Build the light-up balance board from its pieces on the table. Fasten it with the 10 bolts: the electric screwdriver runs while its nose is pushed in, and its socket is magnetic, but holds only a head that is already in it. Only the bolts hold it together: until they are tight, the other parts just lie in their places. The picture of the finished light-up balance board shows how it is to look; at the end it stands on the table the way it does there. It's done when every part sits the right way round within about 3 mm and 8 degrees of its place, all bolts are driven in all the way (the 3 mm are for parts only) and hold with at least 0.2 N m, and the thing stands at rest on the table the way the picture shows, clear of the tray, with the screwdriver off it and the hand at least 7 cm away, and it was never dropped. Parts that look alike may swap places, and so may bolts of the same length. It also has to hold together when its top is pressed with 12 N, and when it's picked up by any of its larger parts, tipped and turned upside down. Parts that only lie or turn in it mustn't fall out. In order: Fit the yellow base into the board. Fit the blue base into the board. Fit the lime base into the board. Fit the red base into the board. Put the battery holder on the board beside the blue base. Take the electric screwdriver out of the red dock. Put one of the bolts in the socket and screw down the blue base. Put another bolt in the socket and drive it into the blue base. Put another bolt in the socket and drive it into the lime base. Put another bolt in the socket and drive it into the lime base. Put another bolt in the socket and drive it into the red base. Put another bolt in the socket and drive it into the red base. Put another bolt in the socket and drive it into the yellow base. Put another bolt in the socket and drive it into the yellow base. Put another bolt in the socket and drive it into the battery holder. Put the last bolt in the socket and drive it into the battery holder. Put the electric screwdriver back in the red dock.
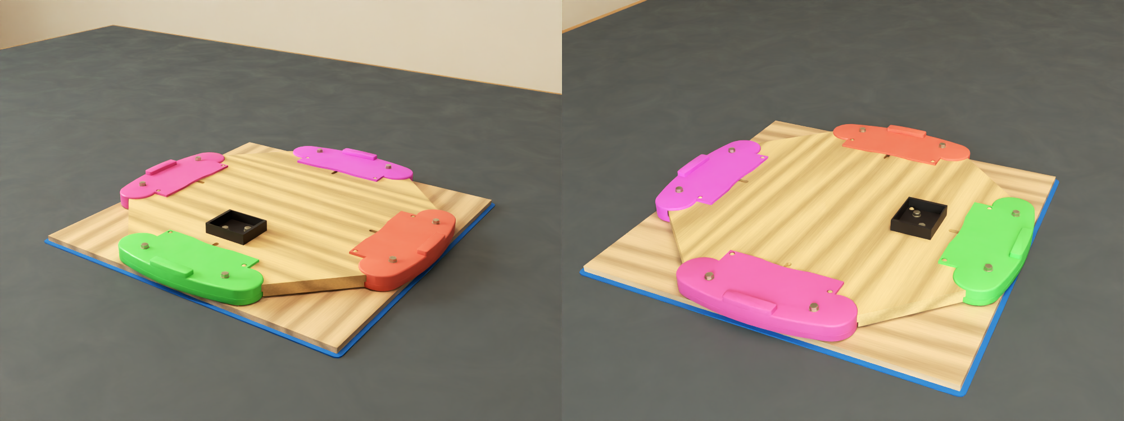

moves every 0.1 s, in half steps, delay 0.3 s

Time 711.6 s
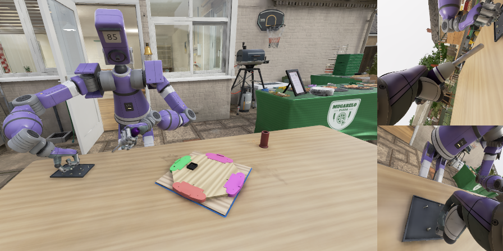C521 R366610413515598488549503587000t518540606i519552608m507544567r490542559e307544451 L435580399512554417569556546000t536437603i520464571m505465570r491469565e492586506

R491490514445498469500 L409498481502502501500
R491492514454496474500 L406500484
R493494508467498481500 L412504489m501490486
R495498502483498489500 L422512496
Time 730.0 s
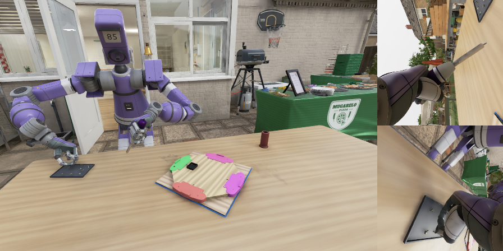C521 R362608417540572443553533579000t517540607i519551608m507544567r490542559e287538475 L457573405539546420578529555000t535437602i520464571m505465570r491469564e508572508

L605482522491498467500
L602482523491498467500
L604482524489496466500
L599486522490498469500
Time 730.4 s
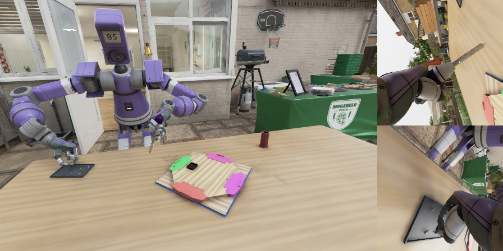C521 R362608417540572443553533579000t517540607i519551608m507544567r490542559e287538475 L478569409549530418582514555000t535437602i519464571m506465570r491469564e520559521

L587492518491498473500i502492486
L563504513494498481500
L533518508498498489500e501496515
L514520503
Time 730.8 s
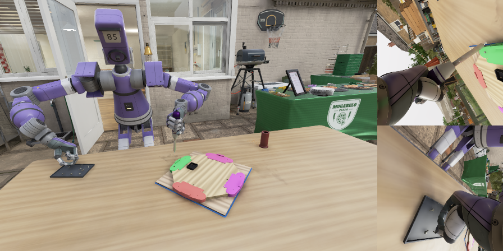C521 R362608417540572443553533579000t517540607i519551608m507544567r490542559e287538475 L499565414555512417583499555000t535437602i520464571m506465570r491469564e525546533

L504516501m500490487
L502508501
hold
L499502502
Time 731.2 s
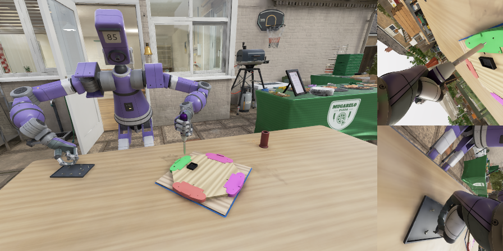C521 R362608417540572443553533579000t517540607i519551608m507544567r490542559e287538475 L503568415556508417583496556000t536437602i520464571m506465570r491469564e525546535

Lr499488489e500498500
Le501498498
L500500500m499490487e501496498
hold
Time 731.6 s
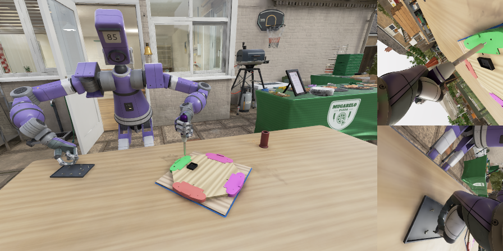C521 R362608417540572443553533579000t517540607i519551608m507544567r490542559e287538475 L503570415556508418583496556000t536437602i520464571m506465570r491469564e524547535

Li501492486
hold
Lr499488490
Lm500490487
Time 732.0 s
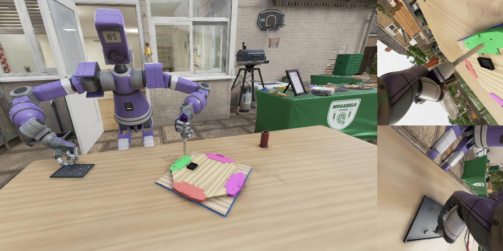C521 R362608417540572443553533579000t517540607i519551608m507544567r490542559e287538475 L503570415556508418583496556000t536437602i520464571m505465570r491469564e524547535

hold
hold
hold
hold
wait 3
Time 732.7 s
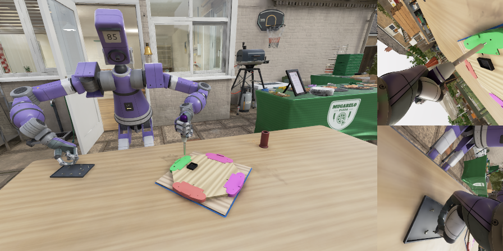C521 R362608417540572443553533579000t517540607i519551608m507544567r490542559e287538475 L503570415556508418583496556000t535437602i520464571m505465570r491469564e524547535

hold
Lm501490487
hold
hold
hold
hold
Lm500490487
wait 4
Li502492486
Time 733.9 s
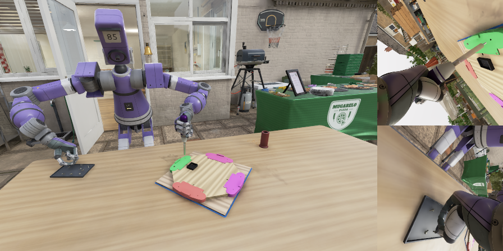C521 R362608417540572443553533579000t517540607i519551608m507544567r490542559e287538475 L503570415556508418583496556000t536437602i520464571m506465570r491469564e524547535

hold
L499502502r498488491
L499506502
L501508503m499490487
L501508503e499504502
L499506502e499502502
L499506502e500502500
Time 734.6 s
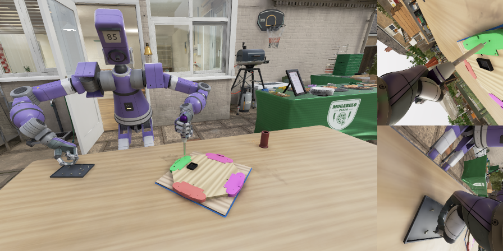C521 R362608417540572443553533579000t517540607i519551608m507544567r490542559e287538475 L503571415556508418583496556000t536437602i520464571m506465570r491468564e524548535

L499504502e500500500
L499506502m500490487r499488490e500502500
L499504502i501492486e498500499
L500506500e498502499
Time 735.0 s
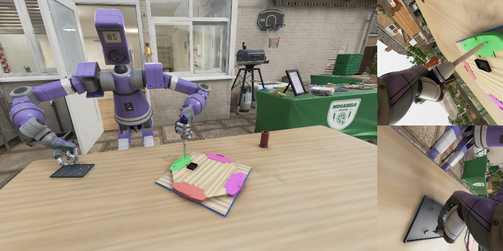C521 R362608417540572443553532579000t517540607i519551608m507544567r490542559e287538475 L503572415556508418583496556000t536437602i520464571m505465570r490468564e523550536

Le498502499
L500506500500500500500e500502500
Lr500488490
hold
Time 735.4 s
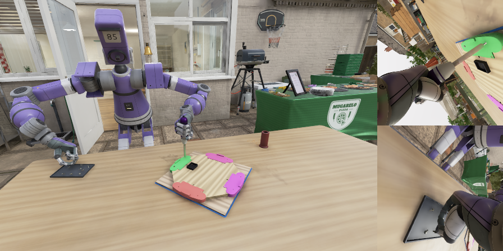C521 R362608417540572443553533579000t517540607i519551608m507544567r490542559e287538475 L503573415556508418583496556000t535437602i520464571m505465570r491468564e523550536

L500504500m501490487
hold
hold
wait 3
Lr499488490
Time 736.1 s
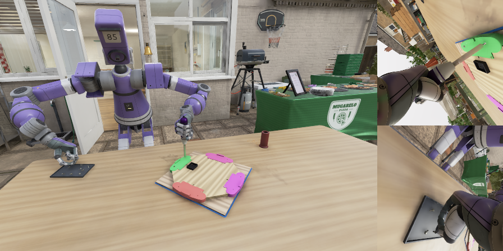C521 R362608417540572443553533579000t517540607i519551608m507544567r490542559e287538475 L503573415556508418583496556000t535437602i520464571m506465570r491468564e523549536

Lm500490487
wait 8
L500500500i502493485
L500496500
L500496500
L498496499r498488490
L498498499
hold
L500500500
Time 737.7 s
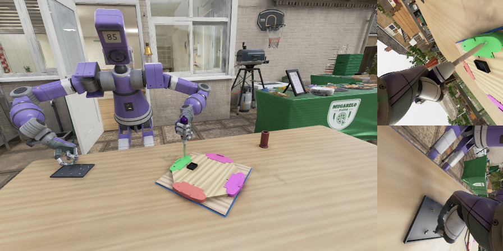C521 R362608417540572443553533579000t517540607i519551608m507544567r490542559e287538475 L504572415556508418583496556000t536437602i520464570m506465570r491468564e523549536

L502502501
L502504501i501492486m499490487
hold
L500506500r499488490
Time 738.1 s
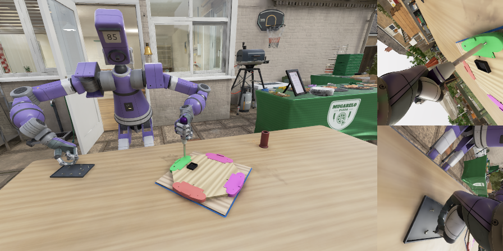C521 R362608417540572443553533579000t517540607i519551608m507544567r490542559e287538475 L503572415556508418583496556000t536437602i520464570m506465570r490468564e523550536

hold
L500506500
Lm500490487
hold
hold
Lr500488490
Lm501490487
hold
hold
hold
hold
hold
Lr499488491
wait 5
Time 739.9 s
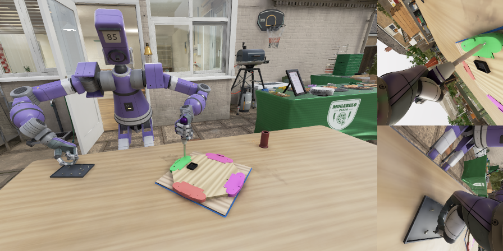C521 R362608417540572443553533579000t517540607i519551608m507544567r490542559e287538475 L503573415556508418583496556000t536437602i520464570m506465570r491468564e523550536

Lm500490487
L500502500
L500498500i502492486
L500496500
L500496500
hold
L500498500
L500502500
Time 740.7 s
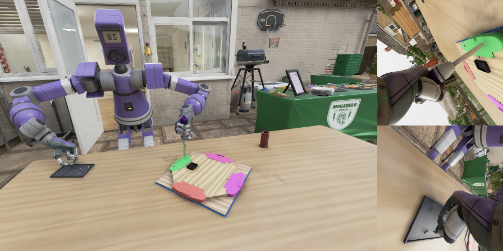C521 R362608417540572443553533579000t517540607i519551608m507544567r490542559e287538475 L504572415556508418583496556000t536437602i520464570m506465570r491468564e523549536

Lr498488490
L499504502
Li501492486
L500506500
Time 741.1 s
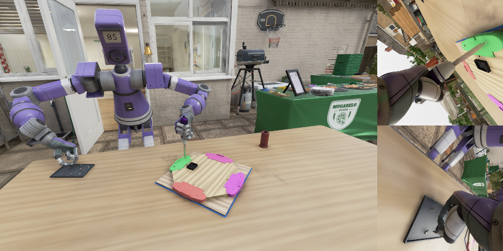C521 R362608417540572443553533579000t517540607i519551608m507544567r490542559e287538475 L504572415556508418583496556000t536437602i520464570m506465570r491468564e523550536

hold
L500506500m499489487r499488490
hold
hold
hold
hold
Lm500489487
hold
hold
Lm501489487
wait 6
Lr500488490
hold
hold
hold
L500500500i502492487
L500496500
L500494500r499488490
hold
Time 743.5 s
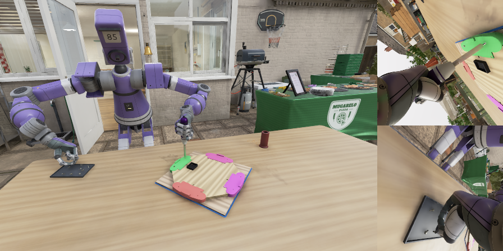C521 R362608417540572443553533579000t517540607i519551608m507544567r490542559e287538475 L504573415556508418583496556000t535437602i520464570m506465570r491468564e523550535

hold
L499500502m499489487r498488490
L500502500
L500504500
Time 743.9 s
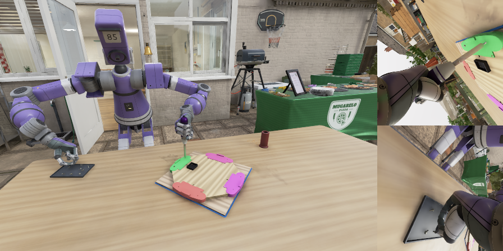C521 R362608417540572443553533579000t517540607i519551608m507544567r490542559e287538475 L504572415556508418583496556000t536437602i520464571m506465570r491468564e523549536

L500504500
L500504500
hold
L499502502i501492486
